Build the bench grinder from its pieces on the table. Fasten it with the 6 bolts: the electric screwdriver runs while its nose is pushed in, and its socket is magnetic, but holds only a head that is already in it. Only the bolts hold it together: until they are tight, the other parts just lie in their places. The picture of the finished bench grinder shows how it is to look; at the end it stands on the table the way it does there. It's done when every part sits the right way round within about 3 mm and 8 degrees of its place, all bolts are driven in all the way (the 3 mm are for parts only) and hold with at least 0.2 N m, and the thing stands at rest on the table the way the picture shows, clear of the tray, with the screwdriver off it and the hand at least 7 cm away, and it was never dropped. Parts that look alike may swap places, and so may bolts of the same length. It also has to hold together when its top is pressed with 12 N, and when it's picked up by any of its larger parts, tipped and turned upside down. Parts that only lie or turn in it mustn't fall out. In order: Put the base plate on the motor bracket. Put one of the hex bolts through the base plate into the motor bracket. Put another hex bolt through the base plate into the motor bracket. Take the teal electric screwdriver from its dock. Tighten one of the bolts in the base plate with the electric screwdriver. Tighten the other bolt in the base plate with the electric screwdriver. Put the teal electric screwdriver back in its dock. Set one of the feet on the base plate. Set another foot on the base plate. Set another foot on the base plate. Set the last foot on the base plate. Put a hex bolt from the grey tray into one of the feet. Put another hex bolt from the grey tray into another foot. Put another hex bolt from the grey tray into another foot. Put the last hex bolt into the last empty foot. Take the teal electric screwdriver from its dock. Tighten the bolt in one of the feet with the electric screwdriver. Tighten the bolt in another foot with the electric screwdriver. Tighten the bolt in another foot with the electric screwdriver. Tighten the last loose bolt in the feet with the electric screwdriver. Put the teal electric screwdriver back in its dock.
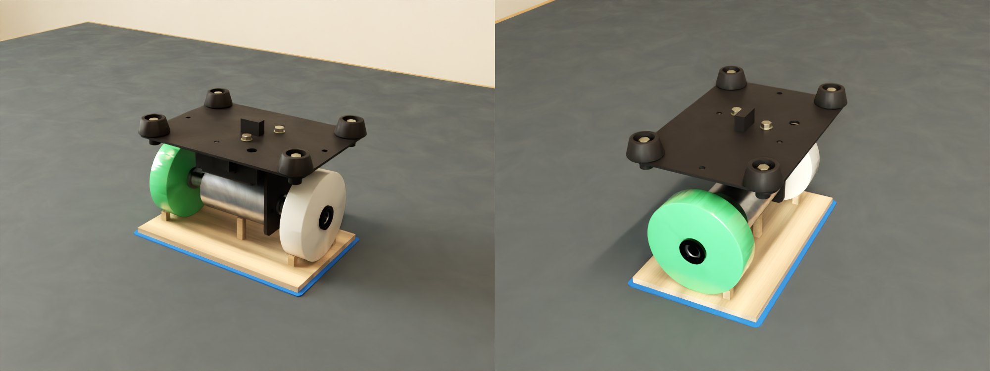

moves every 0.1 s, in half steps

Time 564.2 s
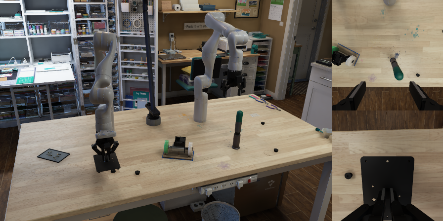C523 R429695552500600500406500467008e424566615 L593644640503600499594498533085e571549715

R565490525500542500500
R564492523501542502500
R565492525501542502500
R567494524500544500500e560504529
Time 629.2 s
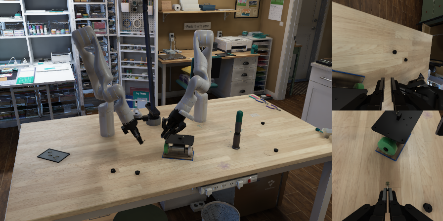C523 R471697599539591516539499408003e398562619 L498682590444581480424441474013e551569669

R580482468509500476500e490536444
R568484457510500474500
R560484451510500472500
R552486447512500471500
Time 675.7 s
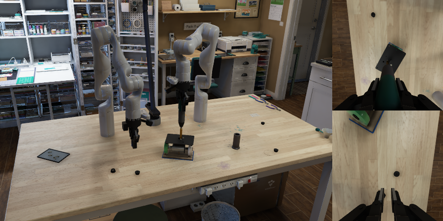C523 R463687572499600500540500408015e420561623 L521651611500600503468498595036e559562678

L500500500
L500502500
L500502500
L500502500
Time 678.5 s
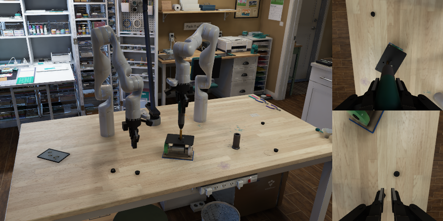C523 R463687572499600500540500408015e420561623 L521653611501600503468498595036e559562678

hold
L500512500
hold
hold
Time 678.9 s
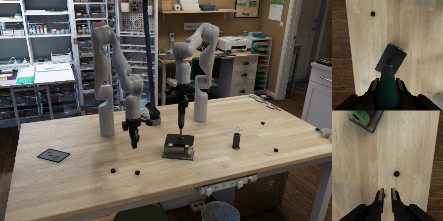C523 R463687572499600500540500408015e420561623 L521654611501600503468498595036e559562678

L500512500
L500514500
hold
hold
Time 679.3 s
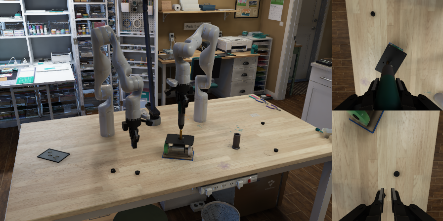C523 R463687572499600500540500408015e420561623 L521654611501600503468498595036e559562678

L500514500
hold
L502516499
hold
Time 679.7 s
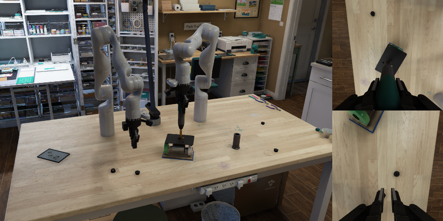C523 R463687572499600500540500408015e420561623 L521654611501600503468498595036e559562677

hold
L500516500
hold
hold
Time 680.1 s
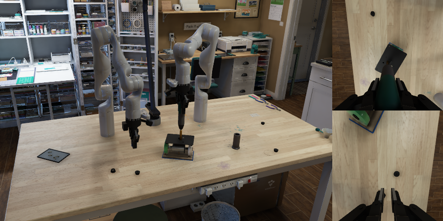C523 R463687572499600500540500408015e420561623 L521654611500600503468498595036e559562677

hold
hold
hold
hold
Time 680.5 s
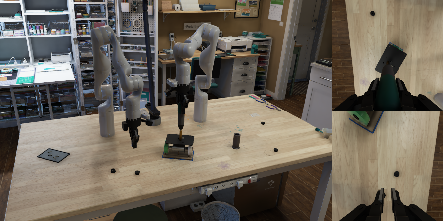C523 R463687572499600500540500408015e420561623 L521655611500600503468498595036e559562677

hold
hold
hold
hold
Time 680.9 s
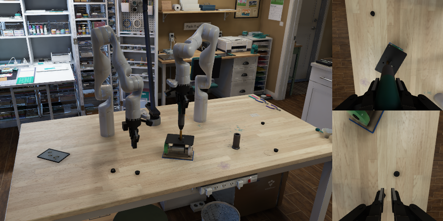C523 R463687572499600500540500408015e420561623 L521655611500600503468498595036e559563677

hold
hold
hold
hold
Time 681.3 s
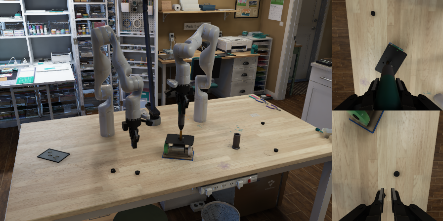C523 R463687572499600500540500408015e420561623 L521655611500600503467498594036e559562677

hold
hold
hold
Le489496506
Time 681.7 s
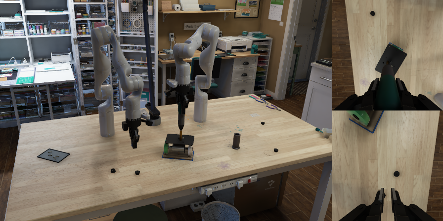C523 R463687572499600500540500408015e420561623 L521655611500600503468498595036e559563677

hold
hold
hold
hold
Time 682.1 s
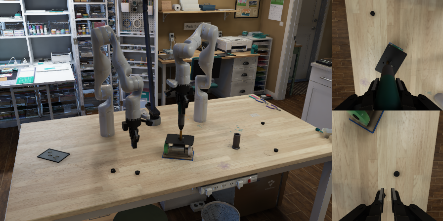C523 R463687572499600500540500408015e420561623 L521655611501600503468498595036e557562678

L500504500
L501490502
L503474503
L508458504
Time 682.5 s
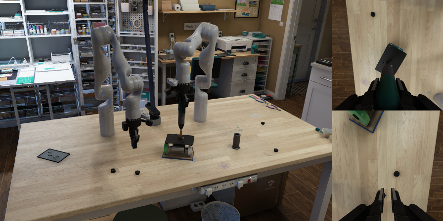C523 R463687572499600500540500408015e420561623 L521652611500600502468498595036e558562679

L531452511
L563474519
L593496528
R500500500 L602494530
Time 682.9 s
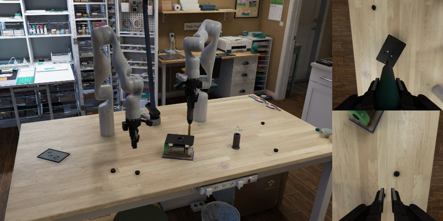C523 R463687572499600500540500408015e420561623 L535648615500600502468498595036e563558686

L602494530500498500500
L603498532
L606498535
L604494535500498500500
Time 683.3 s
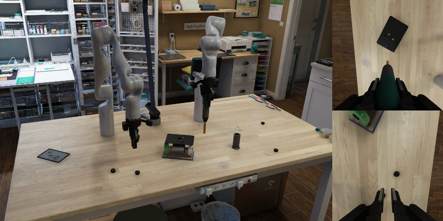C523 R463687572499600500540500408015e420561623 L557648622500600502467498594036e570554696

L602492534
L602496536
L604500534502498499500
L602500530
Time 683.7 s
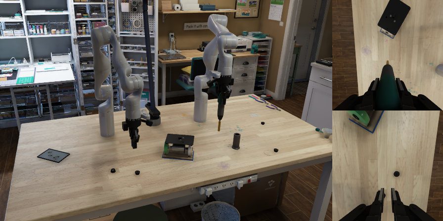C523 R463688572499600500540500408015e420561623 L578647629500600502466498594036e574552705

L595504528
L591510527499498498500
L582516526
L573518524
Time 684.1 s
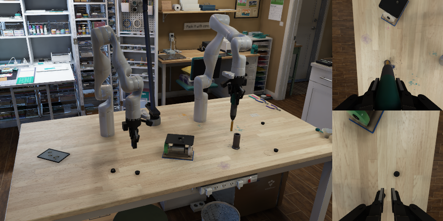C523 R463687572499600500540500408015e420561623 L597650635500600502465498594036e577551708

L559516519
L544512513
L526508508
hold
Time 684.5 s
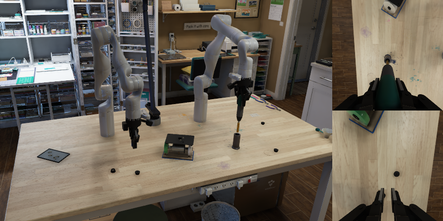C523 R463687572499600500540500408015e420561623 L605653637500600502465498594036e580552708

hold
L500496500
hold
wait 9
L500498500
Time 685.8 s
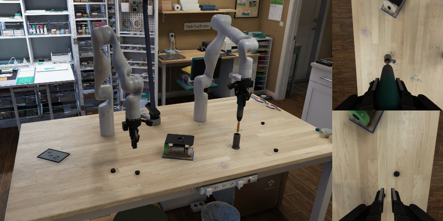C523 R463687572499600500540500408015e420561623 L605653637500600502465498594036e580552708

L499512498
L497530497
L497546499
L499548498
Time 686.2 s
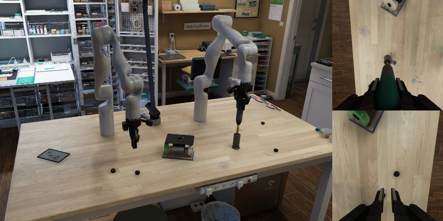C523 R463687572499600500540500408015e420561623 L605660637500600502465498594036e581553707

L500552500
L500554500
L500550500
L500546500
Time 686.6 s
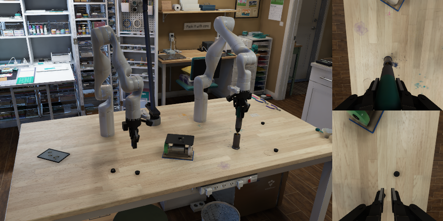C523 R463687572499600500540500408015e420561623 L605672637500600502465498594035e584554703

L498536501
L499524503
L500512500
L500510500501500502500
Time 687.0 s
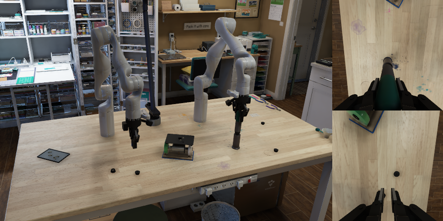C523 R463687572499600500540500408015e420561623 L604677637500600502465498594036e585555701

L502504499
hold
hold
hold
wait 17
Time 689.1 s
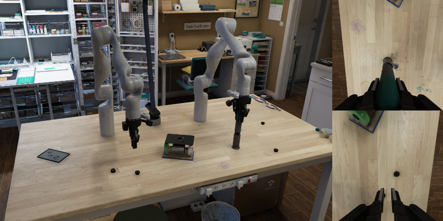C523 R463687572499600500540500408015e420561623 L605677637500600503465498594035e586556700

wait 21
L497502499498500501517
hold
L500502500
hold
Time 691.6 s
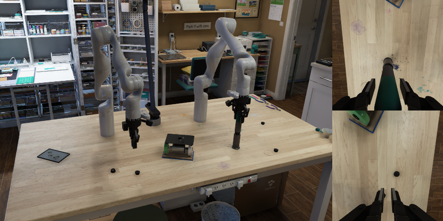C523 R463687572499600500540500408015e420561623 L604678637500600502465498594053e586555700

L501498502
R506490494496502508500 L498480501
R513482489494502519523 L500456500
R517504488489500531500 L499428498
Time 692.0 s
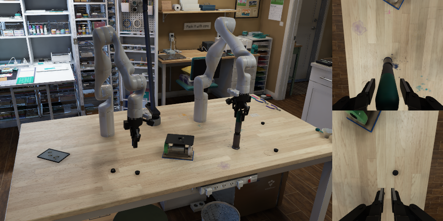C523 R464685571494600497539500408015e423561623 L604673637500600501465499594053e585554702

R512542486485500543500 L500412500
R515568487483500550500 L513404494501498497500
R516570484479498551500 L530412494504494494485
R516572484478498549500 L552460498508488487500
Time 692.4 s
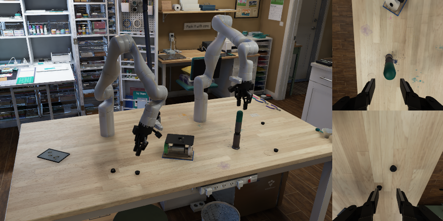C523 R467697568463592487538502408038e448572619 L607655636502600502464499593053e581552707

R518570484481498544500 L566514504512482479500
R515562487485498532500 L572562508514478479500
R511548490492500520500 L570576509513478477500
R506526494 L568586501515480476500
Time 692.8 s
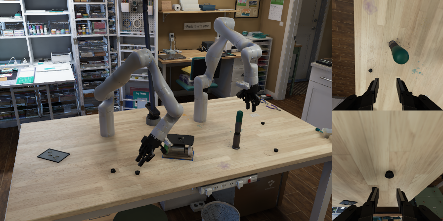C523 R469709565443579478538502408038e469588617 L621662638515598512450497587038e584556698

L565590487515482476500
L565590479516480478500
L566588476516480478500
L567586472516480478500
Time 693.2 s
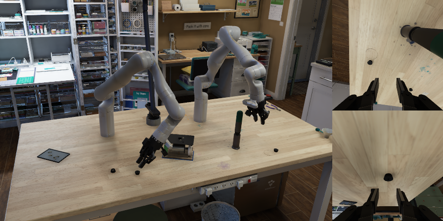C523 R470710564442579478538502408038e470590617 L634680634527593526438496578038e589567679

L566588470517480480500
L564590471517482480500
L563590475519482481500
L562582478516484484500
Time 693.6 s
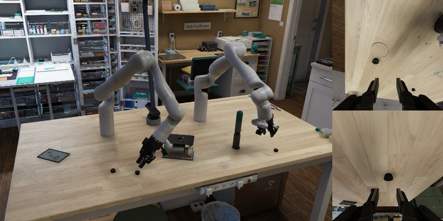C523 R470710564442579478538502408038e470590617 L648698628534585541427496568038e594587657

L562572484515486487500
L551550488510492491500
L533536491504496494500
L520514496501498496500
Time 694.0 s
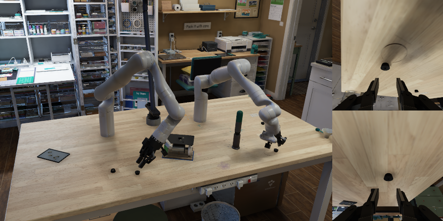C523 R470710564442579478538502408038e470590617 L657709626536579550422495563038e599605647

L506506500
hold
L499500498
hold
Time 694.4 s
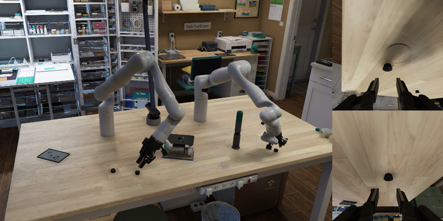C523 R470710564442579478538502408038e470590617 L659710625536578550422496562038e599606646

hold
hold
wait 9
R499502498
R497514497
